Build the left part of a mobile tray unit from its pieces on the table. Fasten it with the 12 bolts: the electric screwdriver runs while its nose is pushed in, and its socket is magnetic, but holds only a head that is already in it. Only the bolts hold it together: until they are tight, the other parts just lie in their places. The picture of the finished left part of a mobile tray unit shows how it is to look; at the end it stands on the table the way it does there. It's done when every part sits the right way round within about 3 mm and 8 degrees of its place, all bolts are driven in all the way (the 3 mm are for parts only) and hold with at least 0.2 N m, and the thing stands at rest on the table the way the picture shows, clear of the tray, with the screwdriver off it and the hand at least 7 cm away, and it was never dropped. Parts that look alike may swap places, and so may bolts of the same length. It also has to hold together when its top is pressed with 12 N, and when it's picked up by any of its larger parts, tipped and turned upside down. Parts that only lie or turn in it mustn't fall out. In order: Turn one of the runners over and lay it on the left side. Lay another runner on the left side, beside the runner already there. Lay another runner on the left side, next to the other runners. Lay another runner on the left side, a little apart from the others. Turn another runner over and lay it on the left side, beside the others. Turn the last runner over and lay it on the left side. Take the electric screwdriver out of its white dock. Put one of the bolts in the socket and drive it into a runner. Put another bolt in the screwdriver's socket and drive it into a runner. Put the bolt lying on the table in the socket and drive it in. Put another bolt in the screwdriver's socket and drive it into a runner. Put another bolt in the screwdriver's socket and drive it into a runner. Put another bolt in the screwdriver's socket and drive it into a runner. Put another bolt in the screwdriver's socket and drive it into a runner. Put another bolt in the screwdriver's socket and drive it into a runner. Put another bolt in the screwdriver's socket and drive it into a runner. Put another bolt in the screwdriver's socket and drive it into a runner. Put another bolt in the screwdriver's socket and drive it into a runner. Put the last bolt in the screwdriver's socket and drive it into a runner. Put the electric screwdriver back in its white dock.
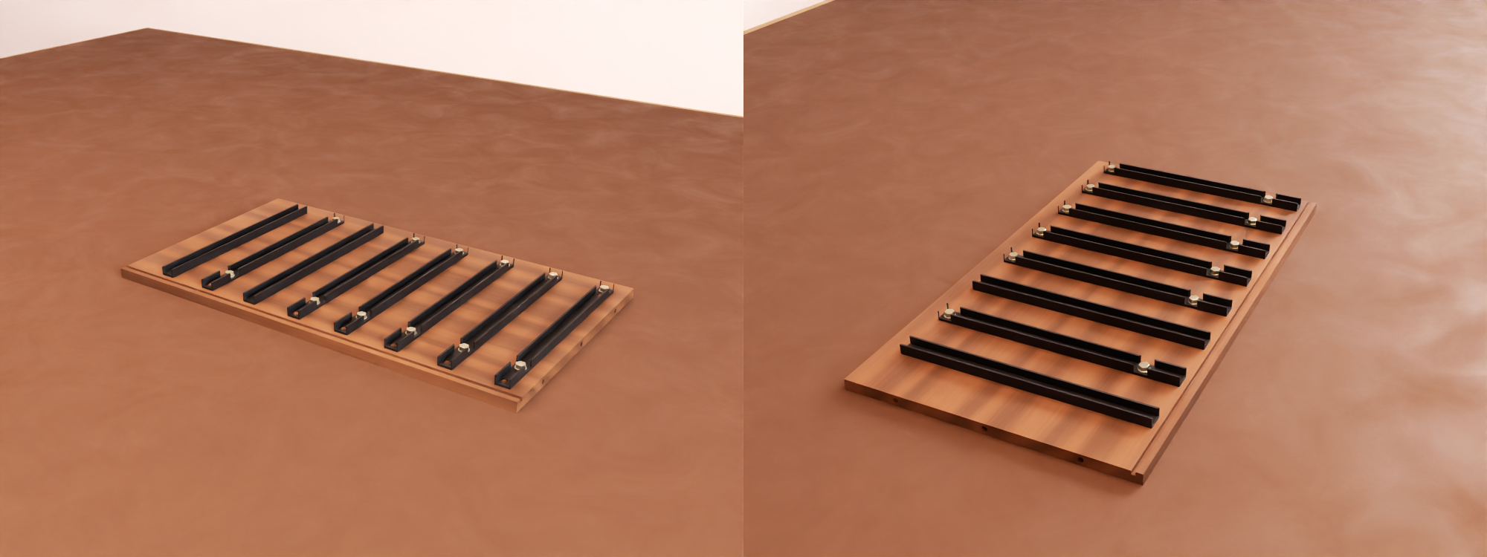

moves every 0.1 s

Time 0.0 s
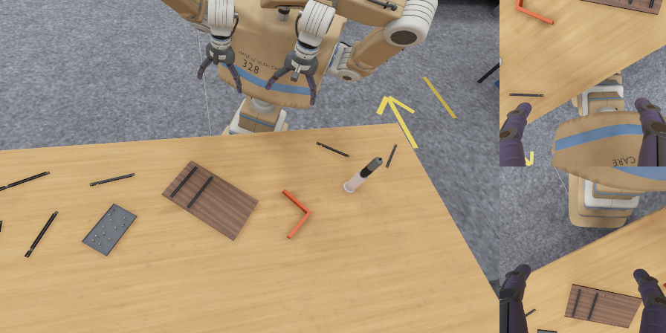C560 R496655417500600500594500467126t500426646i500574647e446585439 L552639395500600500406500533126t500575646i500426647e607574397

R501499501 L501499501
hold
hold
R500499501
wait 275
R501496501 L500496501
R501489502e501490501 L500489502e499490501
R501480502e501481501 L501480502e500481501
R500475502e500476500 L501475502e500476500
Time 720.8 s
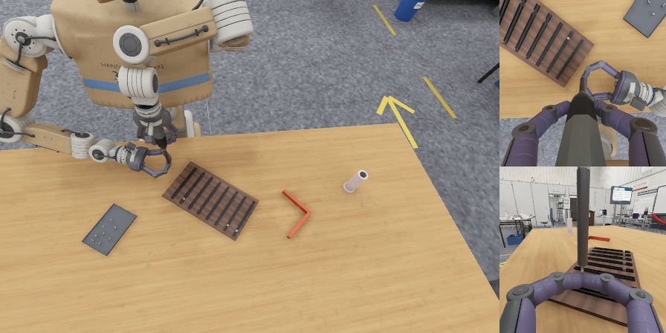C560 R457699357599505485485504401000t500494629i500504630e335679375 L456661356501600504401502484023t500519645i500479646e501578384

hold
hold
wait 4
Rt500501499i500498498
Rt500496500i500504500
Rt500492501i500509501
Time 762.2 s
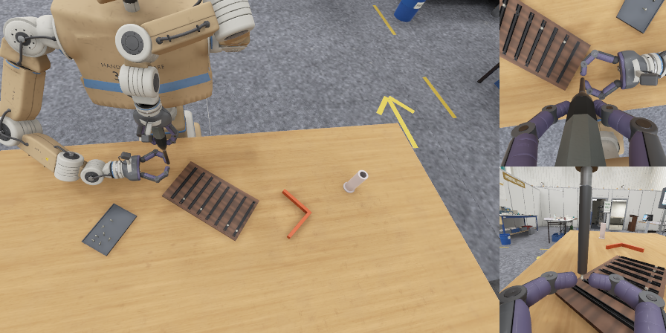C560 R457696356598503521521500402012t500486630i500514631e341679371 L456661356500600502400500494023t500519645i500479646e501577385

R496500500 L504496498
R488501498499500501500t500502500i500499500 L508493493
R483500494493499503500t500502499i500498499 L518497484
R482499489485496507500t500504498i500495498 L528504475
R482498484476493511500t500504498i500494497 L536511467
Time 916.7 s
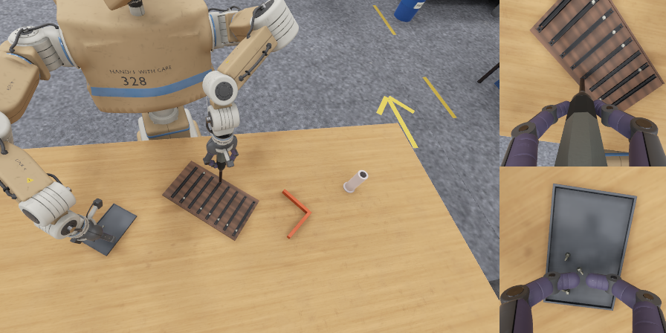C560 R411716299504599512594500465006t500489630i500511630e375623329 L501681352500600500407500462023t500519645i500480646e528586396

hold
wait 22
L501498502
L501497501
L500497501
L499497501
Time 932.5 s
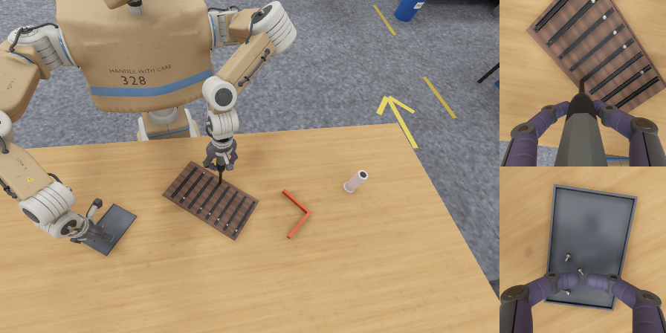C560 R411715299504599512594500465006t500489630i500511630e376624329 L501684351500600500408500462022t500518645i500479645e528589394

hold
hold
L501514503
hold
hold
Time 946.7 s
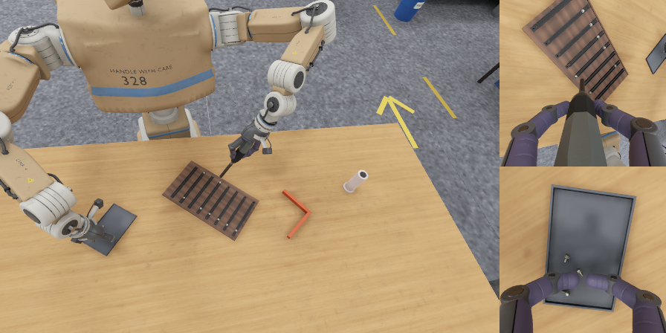C560 R411716299504599512593501464006t500489630i500511630e375624329 L515675357460590484417457466023t500519645i500479646e562596421

R498502502500503500500
R498502502
R499502502
R499502501
R499501501
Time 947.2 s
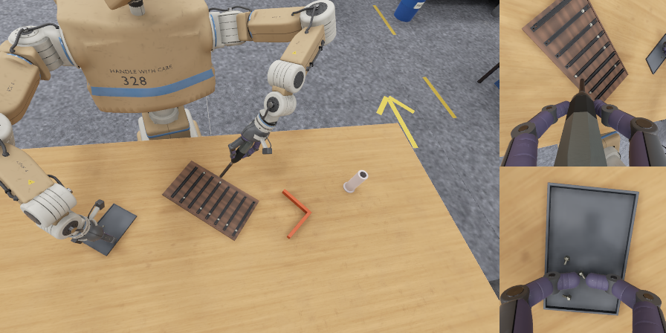C560 R411718299504599512592501461006t500489630i500511630e375625329 L515675357460590484417457466023t500519645i500479646e562596421

R499501502
R499502502
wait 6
Rt500499501
Ri500500501
hold
hold
Ri500501501
Rt500499501
Rt500499502
hold
hold
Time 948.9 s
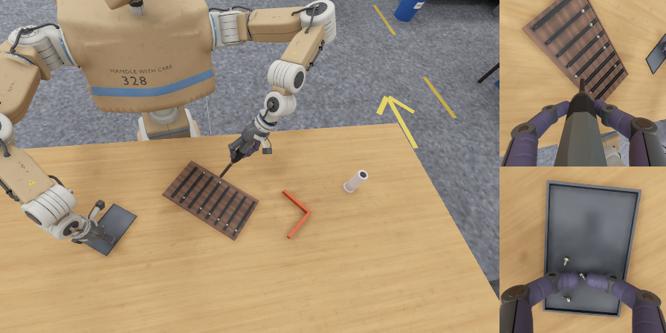C560 R411719299504599512592501461005t500489630i500511630e375626329 L515675358460590484417457466023t500519645i500479646e562596421

Rt500499502
Rt500504501i500496501
Rt500504500i500495500
Rt500504500i500495500
Rt500499500i500499500
Rt500501499i500497498
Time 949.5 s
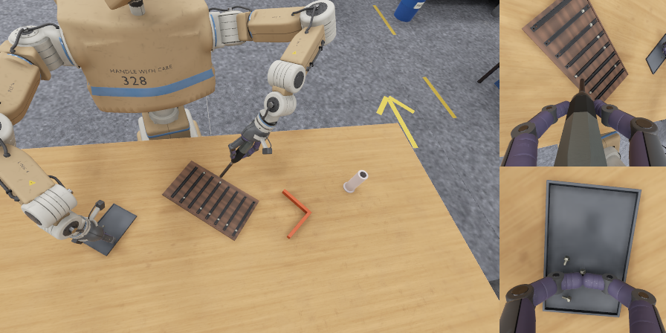C560 R411719299504599512592501461000t500493630i500507630e375626329 L515675357460590484417457466023t500519645i500479646e562596421

Rt500503498i500495497
R499500502
hold
hold
R499496502
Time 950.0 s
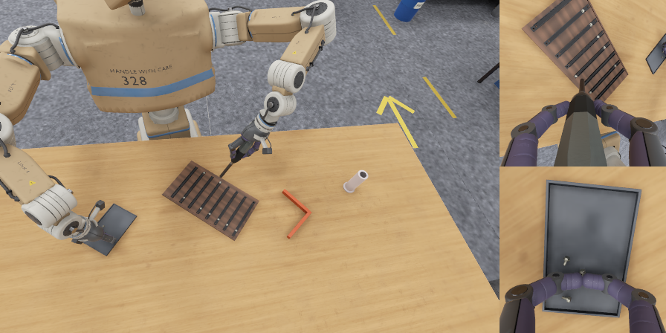C560 R411719299504599512592501461000t500493629i500506630e375626329 L515675357460590484417457466023t500519645i500479646e562596421

R499493502
R500490502
R500490502
R499493502
hold
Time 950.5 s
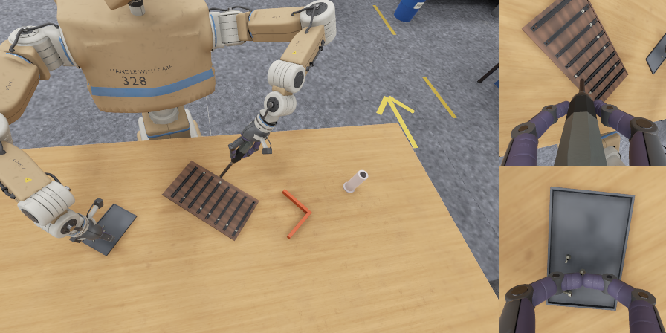C560 R411715300504599512592501461000t500493629i500506630e374624329 L515675357460590484417457466023t500519645i500479646e562596421

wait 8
Lt500478491
hold
hold
Lt500478490
hold
hold
hold
hold
hold
R500494502500501499500 L495496502500501499500
R501483503 L486494503501503497500
R507476509502505494500 L475490504501505493500
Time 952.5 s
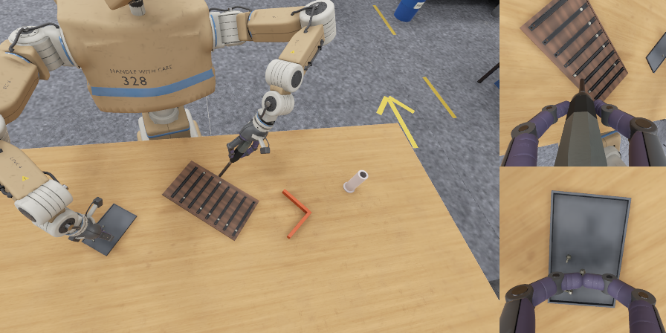C560 R411713300505599512592500461000t500493629i500506630e373622329 L513674358461591485415458467023t500519645i500479646e561595420

R519478520505513485500 L464486506502506490500
R528482530507520477500 L456484507502508488500
R532484536509522473500 L453483507502509488500
R535485539510523470500e445527517 L452483507502509487500
R535488538512522470500 L454484506503509487500e440477479
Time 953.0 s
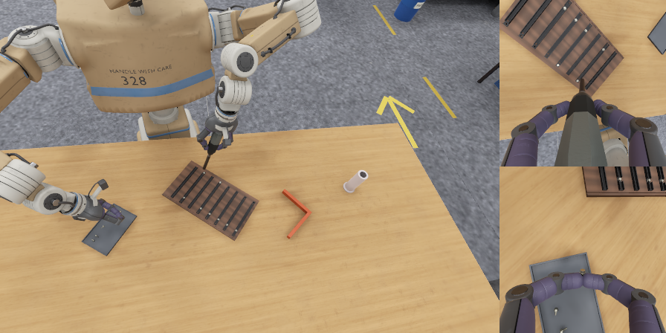C560 R426704315545588516570476432000t500493629i500506630e349628333 L491668360479598494405478479023t500519645i500479646e541583407

R536491537514521470500 L454484506503509488500
R537495538517520470500e470540522 L455485508502509488500
R540495539518518469500 L461484507501507490500
R541498541519515469500 L473489506501505493500
R542500542520514469500 L485493503501503496500
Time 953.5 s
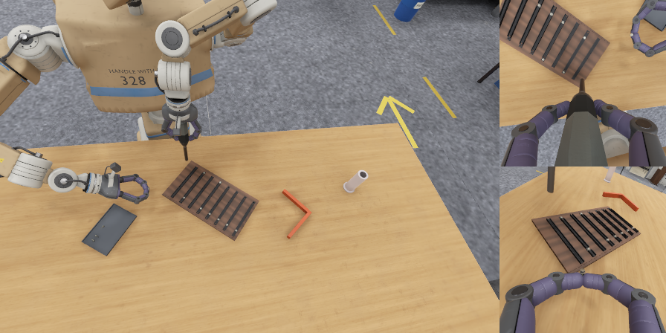C560 R445700335586549515530477407000t500493629i500506630e335648343 L470661362498600500400498492023t500519646i500480646e512575401

R543500543521514469500e508556522 L494496502
R537500538518513473500i500495497
R530501531513510479500
R525500525508506486500
R522499523505504492500
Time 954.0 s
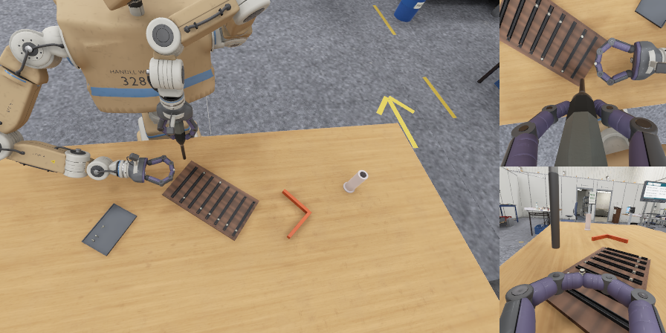C560 R463700353599508507507499400000t500493629i500506630e341672353 L469660362500600500400500493023t500519646i500480646e509575401

R520497519502502496500
R518495517
R513496512
R507498507
hold
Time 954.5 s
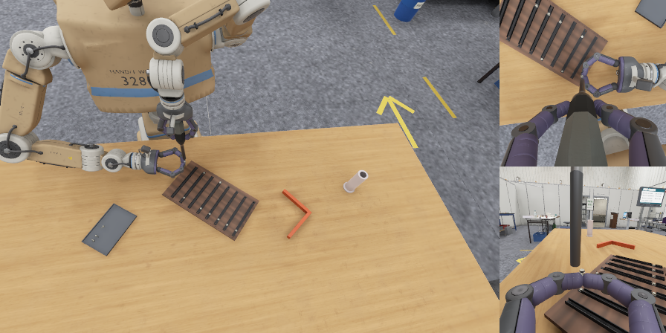C560 R470699360600504505505501400000t500493629i500506630e347678356 L469660362500600500400500493023t500519646i500480646e509575401

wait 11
Li500534483
hold
hold
hold
hold
hold
hold
hold
hold
hold
Lt500477490
hold
hold
hold
hold
hold
hold
hold
hold
hold
R500498502500501500500
R500497504501504499500
R500496506501508498500e500507509
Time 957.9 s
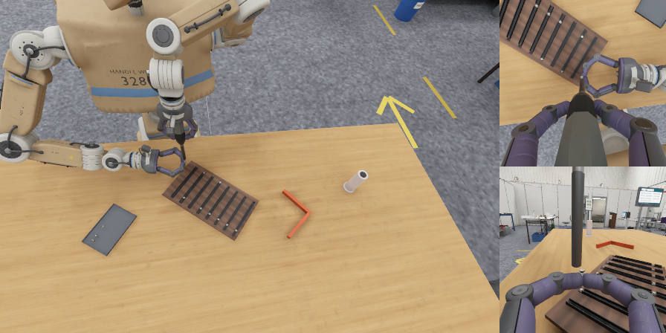C560 R470698360600504503503501400000t500493629i500506630e346678357 L469660362500600500400500493023t500519646i500480646e509575401

R500495506501509498500
R500495506501507498500
hold
R501498502
R501499501500501500500
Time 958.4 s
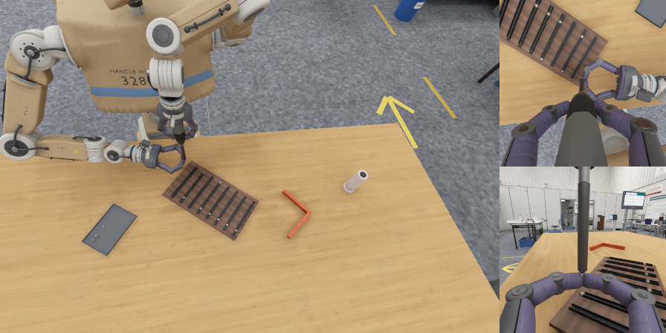C560 R470697362600501494494503400000t500493629i500506630e346681361 L469660362500600500400500493023t500519646i500480646e509575401

hold
R501499502500500500500
hold
R500499501
hold
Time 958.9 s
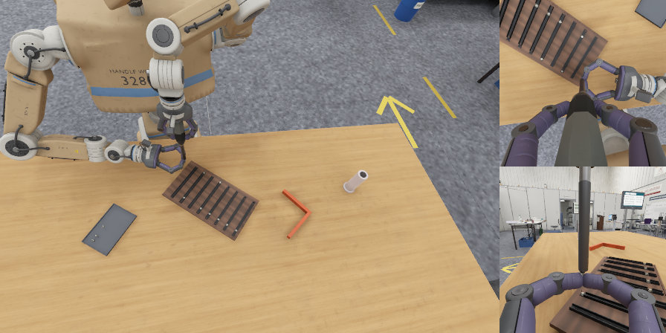C560 R470697362600501493493503400000t500493629i500506630e346682361 L469660362500600500400500493023t500519646i500480646e509575401

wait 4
R500498501
hold
R500498500
R500497500
hold
R500497501
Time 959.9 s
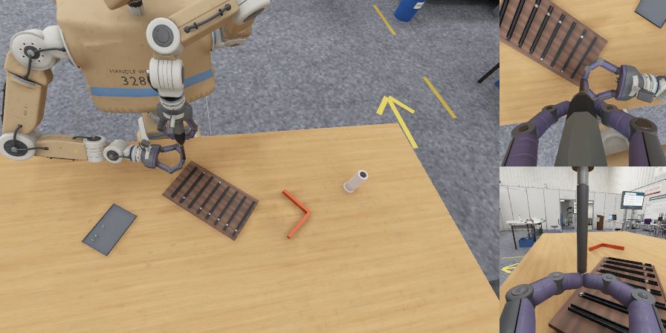C560 R469696361600501493493503400000t500493629i500506630e346681361 L469660362500600500400500493023t500519646i500480646e509575401

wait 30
Rt500502499i500496498
Rt500501500i500499500
Rt500499500i500501500
Rt500497500i500503500
Rt500494500i500506500
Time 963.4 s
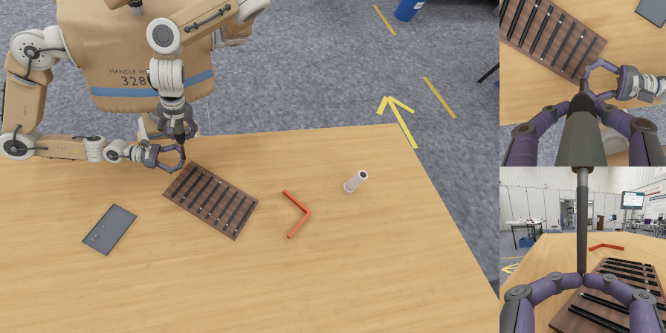C560 R469696361600501493493503400000t500491629i500508630e346681361 L469660362500600500400500493023t500519646i500480646e509575401

Rt500493500i500507500
Rt500496500
hold
hold
hold
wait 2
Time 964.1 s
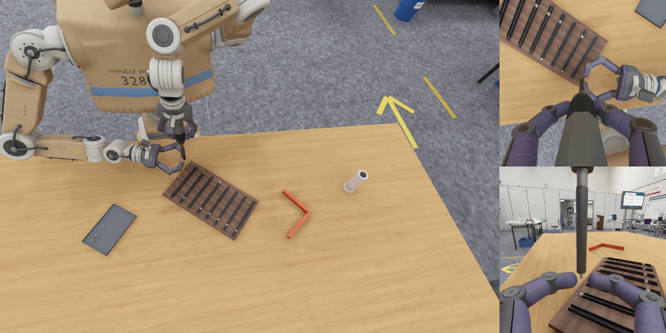C560 R469696361600501493493503400011t500486630i500514630e346681361 L469660362500600500400500493023t500519646i500480646e509575401

R499499501 L501498501
R493500501 L506494499
R485502498500500502500 L513492496
R482503485499499509500t500503499i500497499 L525498490
R482502471498498516500t500504498i500494497 L535508486
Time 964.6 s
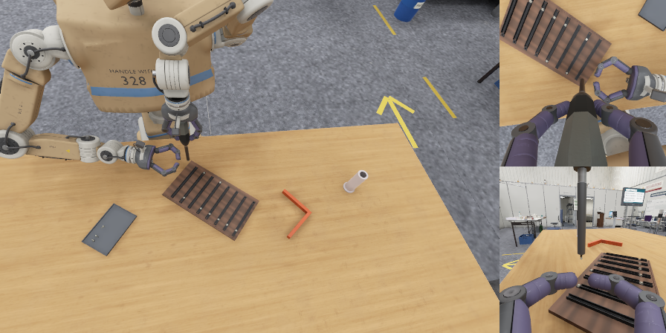C560 R464697359600506494493502400010t500486629i500513630e341677359 L474659360500600500400500493023t500519646i500480646e512574402

R482502460497497522500t500504499 L541514484
R480501456496497525500 L543517484
R477502455496497527500t500502500i500498500 L542517485
R473502456497496527500t500502500i500498500 L541515485499500499500
R468502459497495528500t500498502i500503503e505453474 L535513488
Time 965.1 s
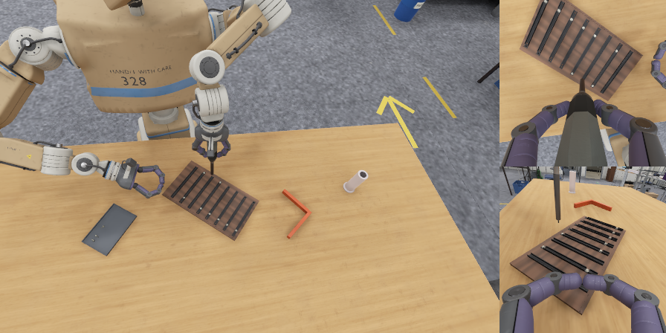C560 R453700336589546496500493400000t500491628i500507628e337655345 L496669351499600501400499493023t500519646i500480646e523580399

R465501462497495528500 L528511491
R461501464498494528500 L519509494
R459502465499494528500 L513508495
R458504470499493528500 L510508497e505511493
R459505474500493528500 L509509498t500477489
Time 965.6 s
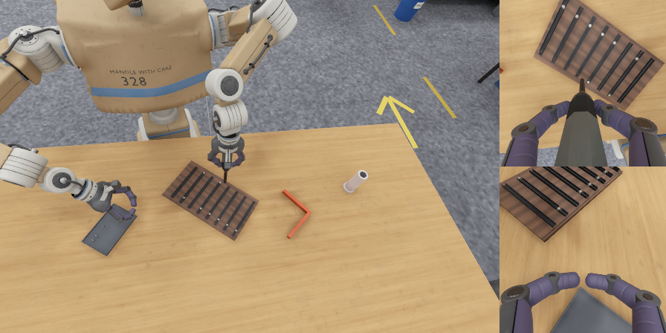C560 R433703316558582500514490402005t500489630i500511630e342637336 L506675348500600500400500493023t500519646i500480646e527584398

R457506479500492528500 L509509498
R457507484501492526500e529477487 L508508498
R461507488501493524500 L504504499
R467508491500494520500e527482491
R478512495500496514500
